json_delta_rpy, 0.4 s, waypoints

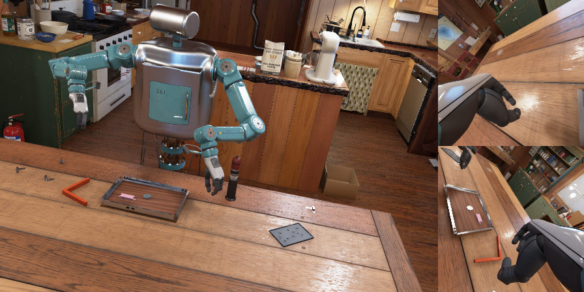R 464 -265 243, 0 -1 -100, 87 49 0, 21, tips 16 21 107, 17 72 107, 6 43 74. L 538 293 107, -1 -4 -100, -66 -75 3, 2, tips 16 -34 122, 17 -58 123, 6 -44 70. Base. Camera 1773 418 911, -89 -9 -44, -15 98 12

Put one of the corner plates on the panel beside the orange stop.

{"right": {"position": {"x": -0.1, "y": 0.0, "z": 0.0}, "grip": 0.23, "thumb": {"thumb_x": -0.4, "thumb_y": 0.1, "thumb_z": -0.8}, "middle": {"middle_x": 0.0, "middle_y": 0.1, "middle_z": -0.5}}, "left": {"position": {"x": -41.6, "y": 158.5, "z": -1.9}, "rotation": {"roll": 1.1, "pitch": 0.7, "yaw": 21.0}, "grip": 0.13, "thumb": {"thumb_x": -1.2, "thumb_y": 6.1, "thumb_z": 2.5}, "index": {"index_x": -1.3, "index_y": -7.7, "index_z": 2.6}, "middle": {"middle_x": 0.0, "middle_y": 0.1, "middle_z": 4.1}}, "base": {"forward": 0.0, "left": -0.2, "turn_left": 0.0}}
